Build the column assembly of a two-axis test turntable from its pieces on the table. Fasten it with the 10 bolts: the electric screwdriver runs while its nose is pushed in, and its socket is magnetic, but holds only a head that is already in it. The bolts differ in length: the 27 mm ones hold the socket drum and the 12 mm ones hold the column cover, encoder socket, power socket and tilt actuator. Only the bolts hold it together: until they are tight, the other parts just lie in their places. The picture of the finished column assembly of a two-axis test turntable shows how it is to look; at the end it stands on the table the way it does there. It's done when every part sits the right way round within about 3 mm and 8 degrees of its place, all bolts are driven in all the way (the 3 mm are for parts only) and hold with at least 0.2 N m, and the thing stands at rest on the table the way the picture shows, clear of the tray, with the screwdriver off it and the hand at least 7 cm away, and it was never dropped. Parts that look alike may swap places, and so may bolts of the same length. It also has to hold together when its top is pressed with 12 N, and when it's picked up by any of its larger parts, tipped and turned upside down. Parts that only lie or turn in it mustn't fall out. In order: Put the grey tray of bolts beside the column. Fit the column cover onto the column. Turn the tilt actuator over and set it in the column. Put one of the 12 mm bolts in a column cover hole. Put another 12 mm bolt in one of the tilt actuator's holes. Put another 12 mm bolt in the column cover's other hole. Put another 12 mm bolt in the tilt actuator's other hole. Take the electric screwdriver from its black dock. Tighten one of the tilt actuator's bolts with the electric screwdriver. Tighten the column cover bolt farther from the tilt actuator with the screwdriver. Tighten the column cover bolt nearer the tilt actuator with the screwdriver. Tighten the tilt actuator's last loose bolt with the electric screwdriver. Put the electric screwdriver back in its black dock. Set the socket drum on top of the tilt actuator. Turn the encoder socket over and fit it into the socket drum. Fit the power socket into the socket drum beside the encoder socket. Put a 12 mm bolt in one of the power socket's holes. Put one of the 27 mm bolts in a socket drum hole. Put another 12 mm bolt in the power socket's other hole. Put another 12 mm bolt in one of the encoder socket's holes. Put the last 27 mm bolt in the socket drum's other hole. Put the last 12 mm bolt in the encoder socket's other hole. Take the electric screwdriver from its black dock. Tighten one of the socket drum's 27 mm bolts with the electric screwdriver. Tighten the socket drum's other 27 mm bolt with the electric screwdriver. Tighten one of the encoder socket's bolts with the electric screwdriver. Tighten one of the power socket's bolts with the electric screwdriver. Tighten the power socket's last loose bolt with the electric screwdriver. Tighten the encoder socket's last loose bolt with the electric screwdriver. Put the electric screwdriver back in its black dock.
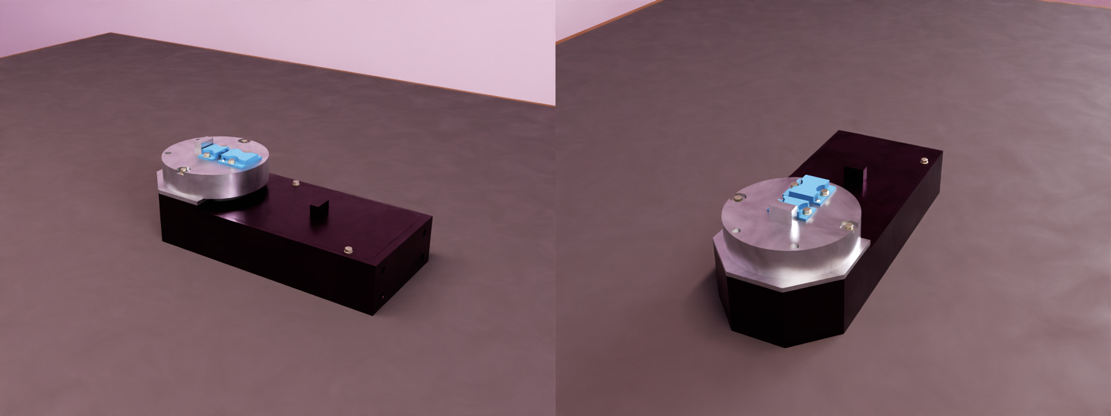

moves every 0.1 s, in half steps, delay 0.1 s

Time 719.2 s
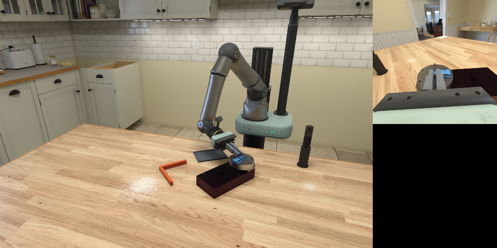C523 R555627479556524421419497441006e551535558

hold
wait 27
R501500502
hold
R501500502500500500514
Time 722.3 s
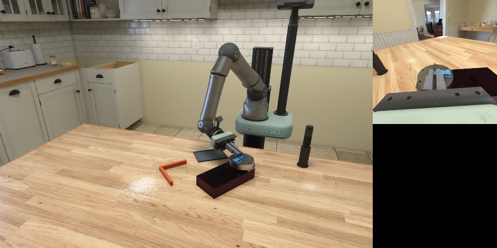C523 R555627479556524421419497441006e551535558

R500500500500500500506
R500500500
hold
hold
